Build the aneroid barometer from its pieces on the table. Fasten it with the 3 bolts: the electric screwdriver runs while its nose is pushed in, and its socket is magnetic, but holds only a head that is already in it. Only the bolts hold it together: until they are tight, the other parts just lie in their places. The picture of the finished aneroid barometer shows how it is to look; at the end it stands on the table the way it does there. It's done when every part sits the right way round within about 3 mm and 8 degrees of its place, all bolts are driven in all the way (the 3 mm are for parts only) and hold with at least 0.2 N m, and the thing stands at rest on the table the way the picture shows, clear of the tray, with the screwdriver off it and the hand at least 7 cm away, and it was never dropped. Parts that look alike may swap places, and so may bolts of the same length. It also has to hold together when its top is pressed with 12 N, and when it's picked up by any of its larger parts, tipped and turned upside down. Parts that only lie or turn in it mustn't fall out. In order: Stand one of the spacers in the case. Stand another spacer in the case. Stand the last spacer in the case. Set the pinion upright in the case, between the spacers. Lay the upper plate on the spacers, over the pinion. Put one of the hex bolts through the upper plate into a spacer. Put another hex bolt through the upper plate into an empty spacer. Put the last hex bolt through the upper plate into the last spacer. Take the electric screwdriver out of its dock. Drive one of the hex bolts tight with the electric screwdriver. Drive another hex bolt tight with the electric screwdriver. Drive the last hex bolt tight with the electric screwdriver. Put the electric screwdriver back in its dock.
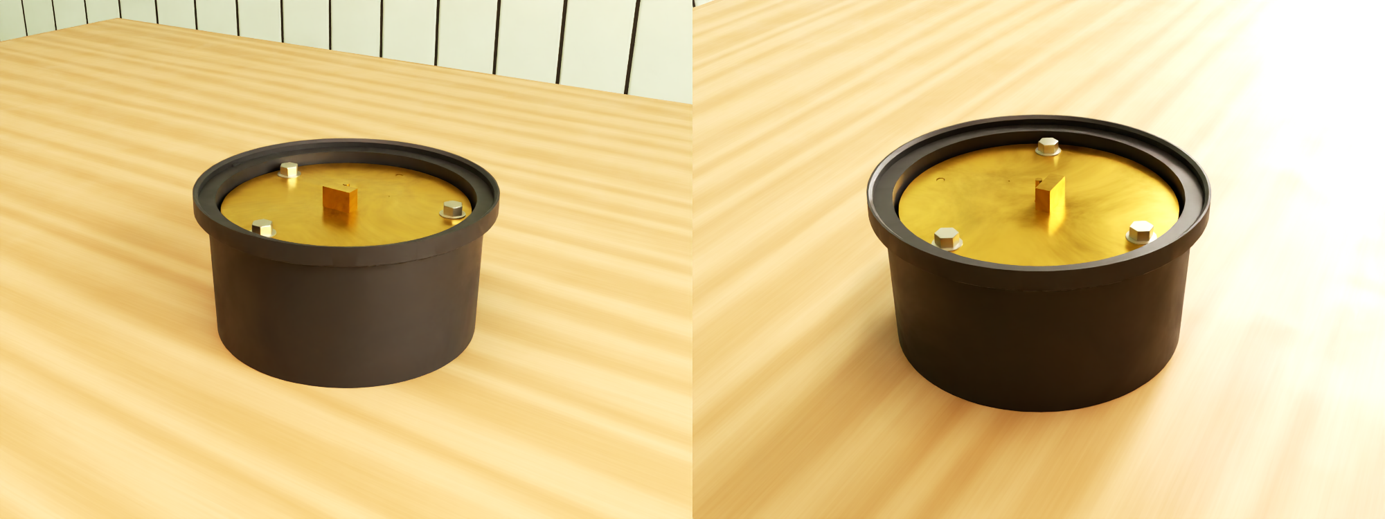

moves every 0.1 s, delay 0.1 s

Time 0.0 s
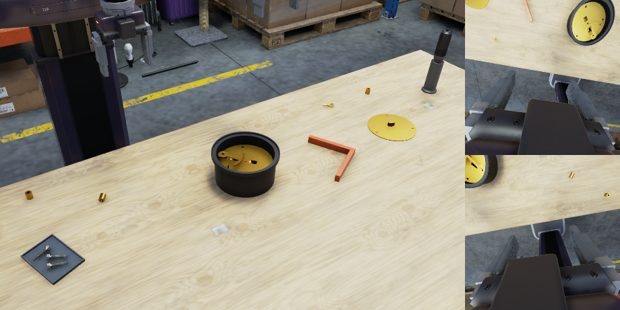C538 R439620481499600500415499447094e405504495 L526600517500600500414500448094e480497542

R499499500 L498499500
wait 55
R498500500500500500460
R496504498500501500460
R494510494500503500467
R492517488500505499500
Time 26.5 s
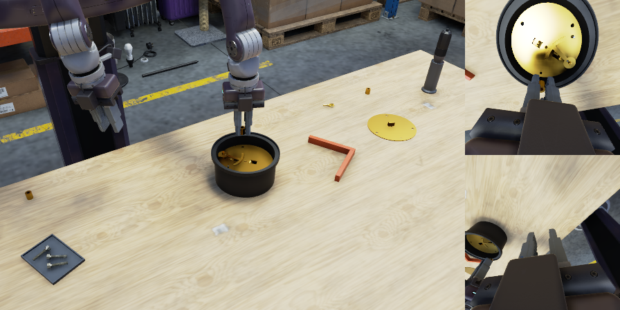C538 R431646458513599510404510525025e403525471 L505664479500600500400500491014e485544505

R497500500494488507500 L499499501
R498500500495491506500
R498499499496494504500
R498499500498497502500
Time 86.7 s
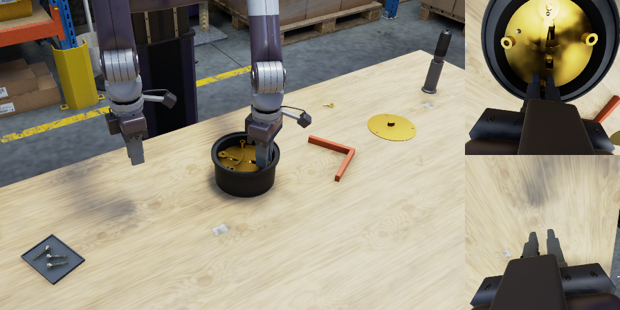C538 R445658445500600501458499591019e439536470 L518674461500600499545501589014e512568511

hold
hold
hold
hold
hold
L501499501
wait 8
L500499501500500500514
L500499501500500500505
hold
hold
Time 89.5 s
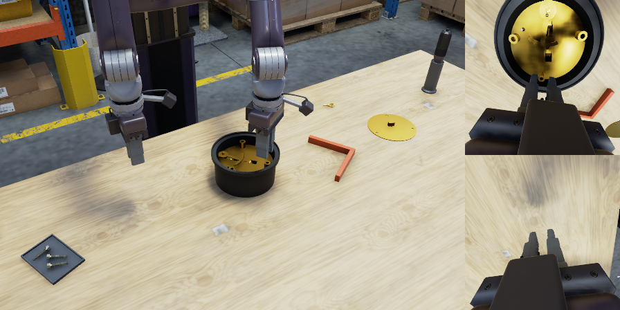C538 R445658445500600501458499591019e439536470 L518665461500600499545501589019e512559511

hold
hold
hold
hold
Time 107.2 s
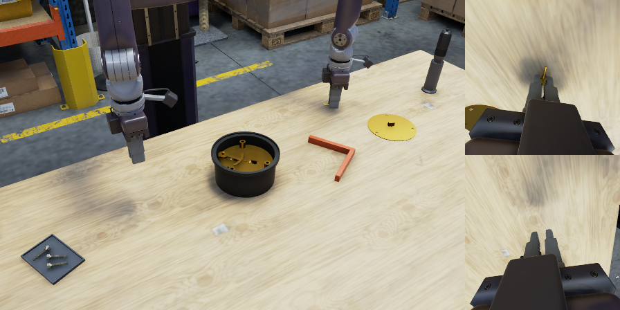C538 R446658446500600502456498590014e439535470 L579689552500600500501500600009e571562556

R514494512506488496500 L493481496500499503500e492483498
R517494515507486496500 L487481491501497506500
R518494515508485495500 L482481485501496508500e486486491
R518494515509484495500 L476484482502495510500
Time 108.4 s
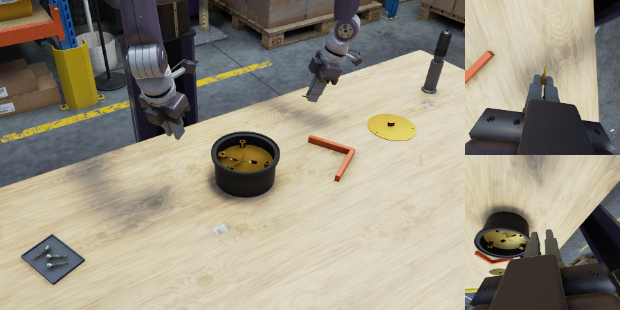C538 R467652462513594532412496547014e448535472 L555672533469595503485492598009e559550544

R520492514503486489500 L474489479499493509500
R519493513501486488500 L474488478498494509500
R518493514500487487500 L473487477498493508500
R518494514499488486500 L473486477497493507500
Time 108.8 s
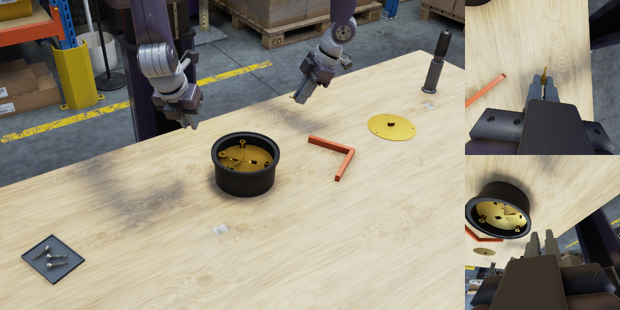C538 R476649468520590539404509528014e451535474 L544668524457590499476490597009e555549539

R519494513498488486500 L473486477496493507500
R519494513497487486500 L474487477496493507500
R519494513497488486500 L475488477496493507500
R519494514496488485500 L474488477495493507500
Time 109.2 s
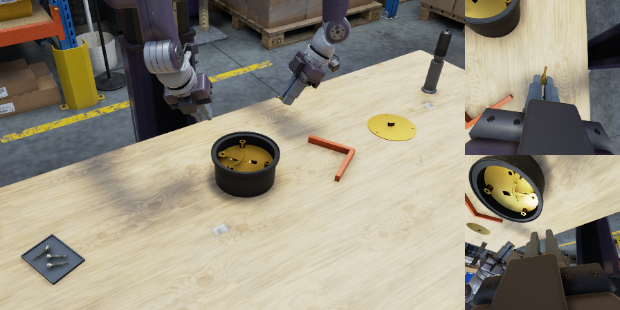C538 R484647473530586542405529510014e453535476 L534662514450586491468491594009e549547536

R520494514495489485500 L474487477494492506500
R520493513494490485500 L474485476493492506500
R519492512493490485500 L475485477493492506500
R519492511493490485500 L475486477493493506500
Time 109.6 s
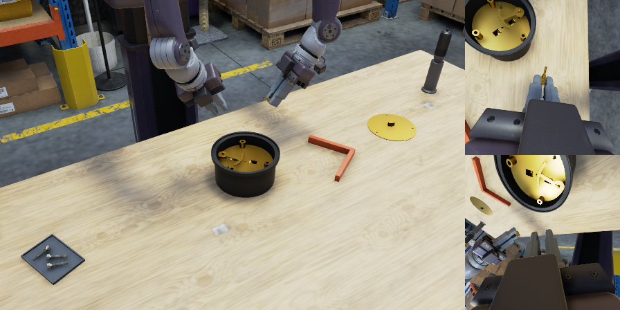C538 R492645479541581542413548492014e455534479 L523657504444580480459494591009e544545533

R519493512492491486500 L477486478494493505500
R519494512492492485500 L480486481494493505500
R517494511492492486500 L484488485495495504500
R515495509493493488500 L488493490496496503500
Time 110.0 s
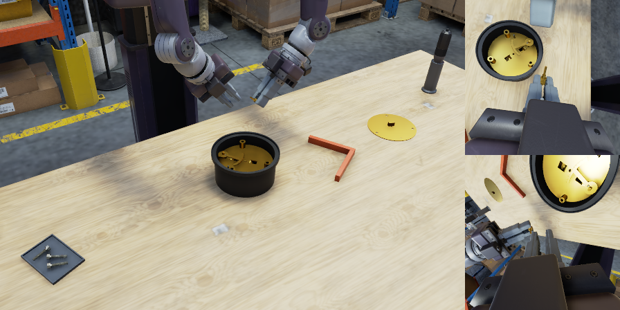C538 R501642483552576539427563475014e456534483 L514652495441574467450499587009e538543532

R511495507495494490500 L493496494
R507496506497496493500 L497498498
R503498504498498496500
hold
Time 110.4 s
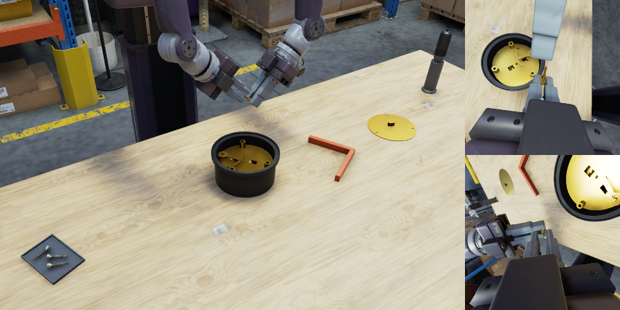C538 R506640486559571539439571464014e457535485 L511650492441571463447500585009e536543532

R500499501
hold
hold
R499499501
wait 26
R500501502
R501504504
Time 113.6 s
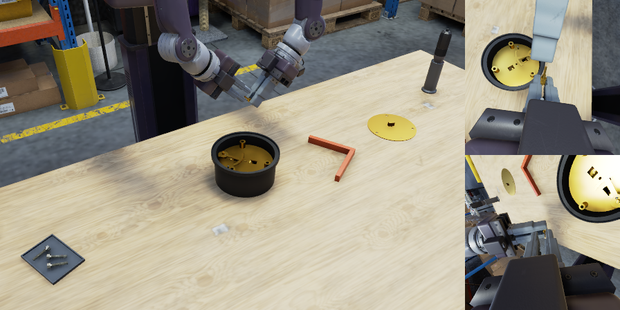C538 R506640486560570538440571463014e457535485 L511650492441571463447500585009e536543532

R503508505
R506511506
R506511506
R505507505
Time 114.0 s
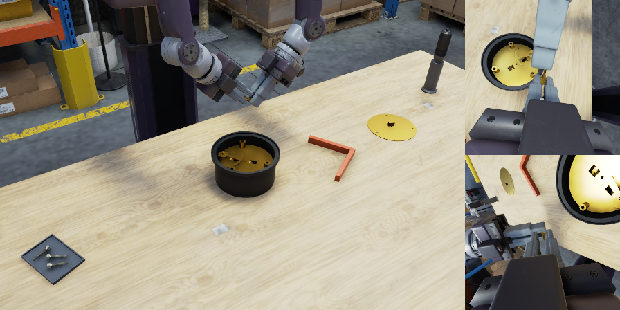C538 R508643488560570538440571463014e459538485 L511650492441571463447500585009e536543532

R503503502
R501500501
hold
R499499501500500500486
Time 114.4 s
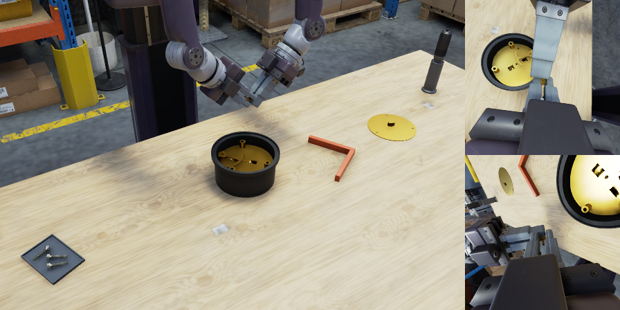C538 R509646489560570538440571463014e460540486 L511650492441571463447500585009e536543532

hold
hold
hold
hold
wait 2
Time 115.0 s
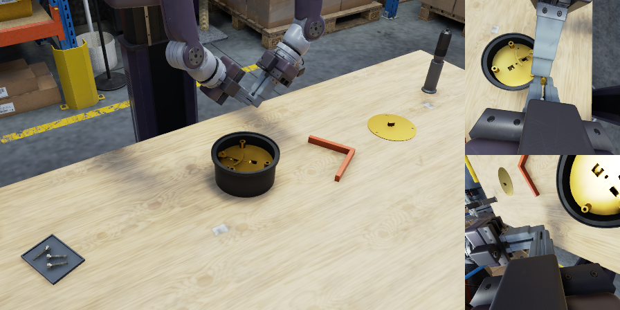C538 R509646489560571538440571463002e460540486 L511650492441572463447500585009e535543531

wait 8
L499499501500500500515
L499499501500500500511
hold
hold
hold
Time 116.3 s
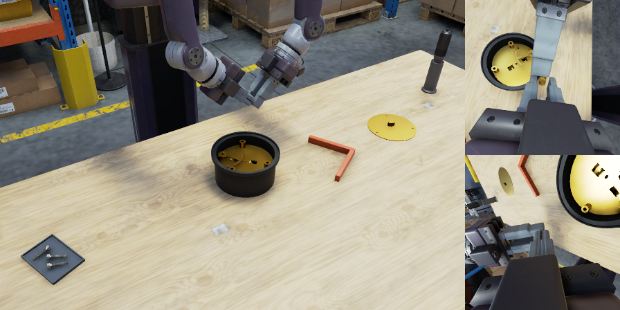C538 R509646489560570538440571463002e460540486 L511650492441572463447500585020e535542531

hold
L501498501
R499498500 L504496502
R497497499499499500500 L509492505
R496495497498499501500 L515488509
R495495496497498502500 L520487514501500498500
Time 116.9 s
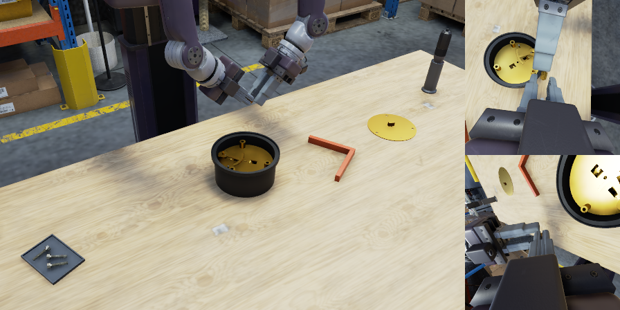C538 R509645488560571538440571462002e460539486 L513648493441572463447500585020e537541532

R495496494494496503500 L524490518503500494500
R496500492491493504500 L527494519505501490500
R499504489489491506500 L531498520508501487500
R501508488488490507500 L533500520509501485500
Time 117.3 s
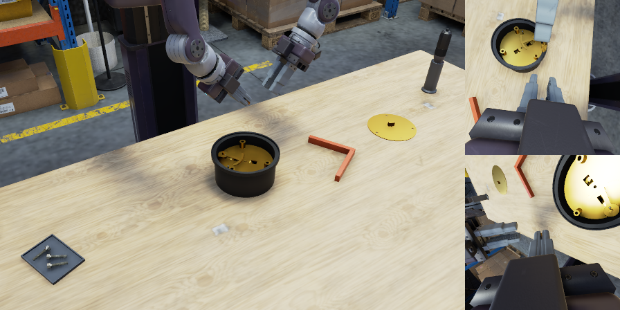C538 R507645485553577535440564451002e460536486 L524644500448579467447501585020e541534537

R502508487486490508500 L535501521510501483500
R501508488486489508500 L536501522511502482500
R501507489487489509500 L536499522511502482500
R500507489487489509500 L536500523511501482500
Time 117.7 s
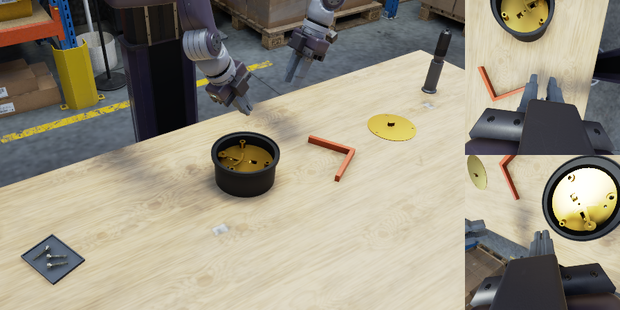C538 R508648480539588527444547432002e464535488 L539645509467592479449501586020e542527540

R500507489488488509500 L536501522511501482500
R500507489488487509500 L533501520511502483500
R501507488489488509500 L529500517510502484500
R501506488489488510500 L522500514507501487500
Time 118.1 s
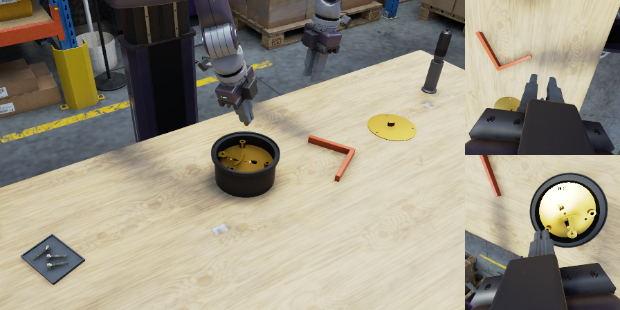C538 R508652475524596517453527416002e470535489 L553645517489599493451500587020e544523539

R500506488490487510500 L515500510505500491500
R500507490491487510500 L509500507503500495500
R500509491492489510500
R500510492493491508500
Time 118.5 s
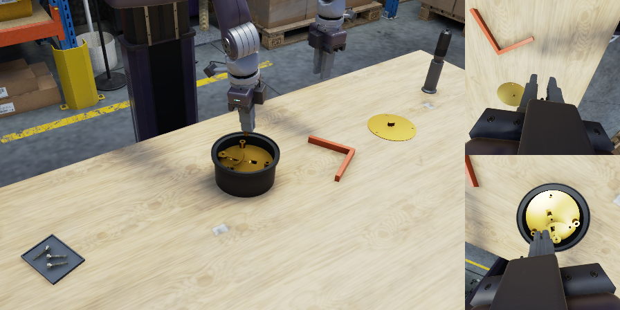C538 R509655470507599507466509406002e476538490 L559645521500600499451500587020e545521538

R499511494494493506500 L499499500500500499500
R498510496496495504500
R498509499
R499506500
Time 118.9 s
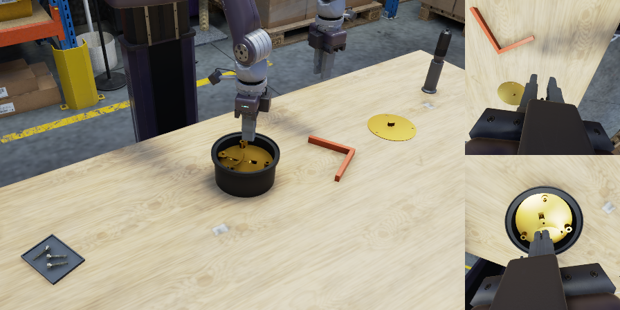C538 R509660467499600501475500403002e480543491 L559645520500600499451501587020e545521538

R499503501500500500500
hold
hold
hold
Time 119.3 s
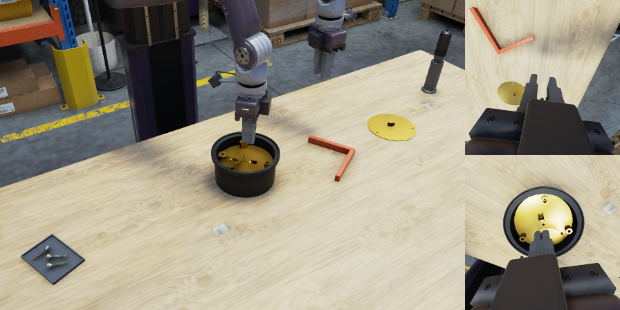C538 R509661467499600500475500403002e480545491 L559645520500600499451501587020e545521538

hold
hold
hold
hold
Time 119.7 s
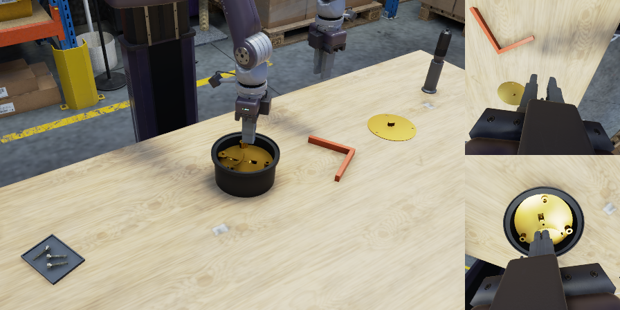C538 R509661467499600500475500403002e480545491 L559645520500600499451501587020e545521538

hold
hold
hold
hold
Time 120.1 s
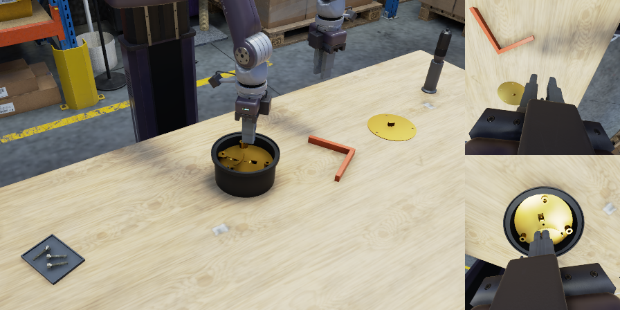C538 R509661467499600500475500403002e480545491 L559645520500600499451501587020e545521538

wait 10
R499500501500500502500
R500501500501500504500
R501503499502500505500
R501504499502500505500
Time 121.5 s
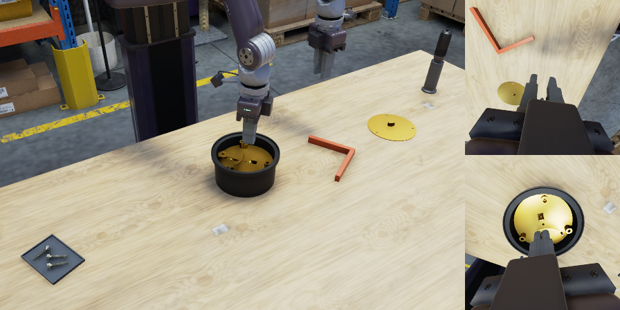C538 R509661467495600501475500403002e481546491 L559645521500600499451501587020e545521538

R501503500501500505500
R500503500501500505500
R501503499501501505500
R500504499501501505500
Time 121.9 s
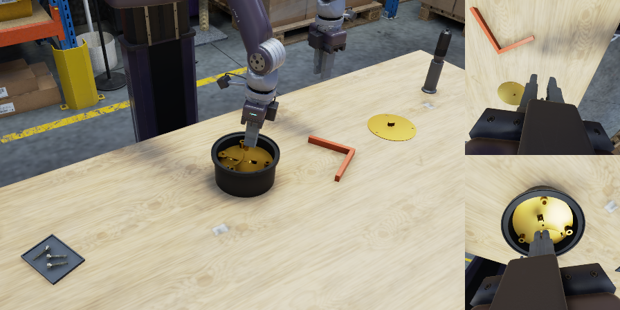C538 R510663466487599504475500403002e483551491 L559645520500600499451501587020e545521538

R501504499501500505500
R500504500501500505500
R500504500501500504500
R499505500
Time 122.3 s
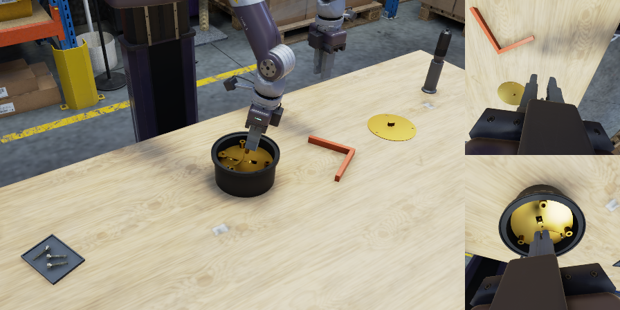C538 R510665466480598505474500404002e484557492 L559645520500600499451501587020e545521538

R499505500
R498506501
R498505500
R499505500
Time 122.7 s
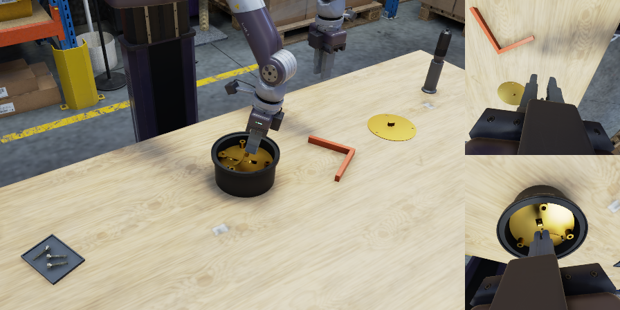C538 R510668466479598506474500403002e484560492 L559645520500600499451501587020e545521538

R499505500
R500505501
R500503501
R499502501
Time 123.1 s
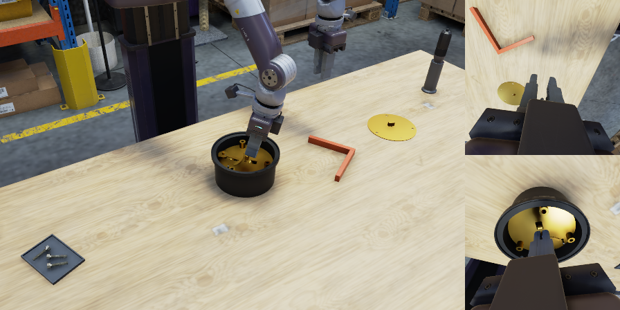C538 R510670466479598506474500403002e484563492 L559645520500600499451501587020e545521538

R499501501500500500500
hold
R499500500
R499501500
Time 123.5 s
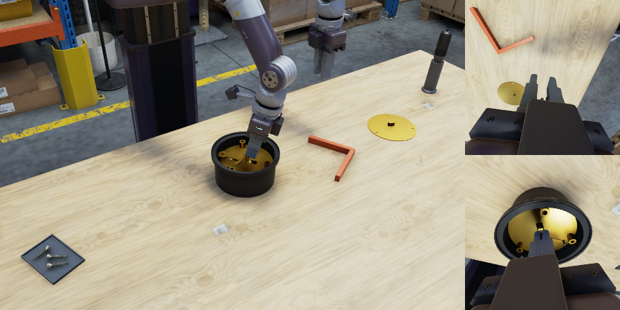C538 R510671466479598506474500403002e484564492 L559645520500600499451501587020e545521538

hold
R498501501
hold
hold
R499499501
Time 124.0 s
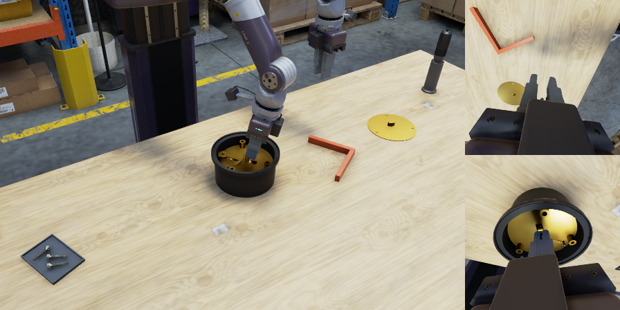C538 R510672466479598506474500403002e484565492 L559645521500600499451501587020e545521538

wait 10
R499498501
R498498501
R497498501
R496499501
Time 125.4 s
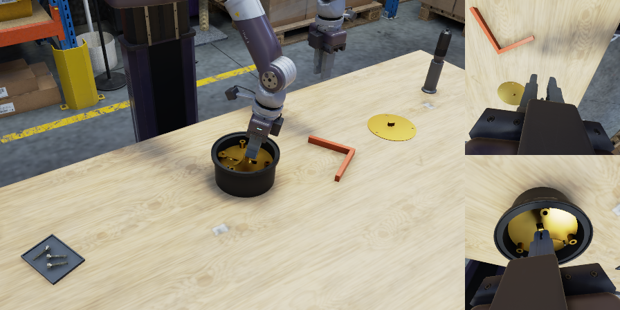C538 R510671466479598506474500403002e484564492 L559645520500600499451501587020e545521538

R497500501
hold
R498500500
R498500500
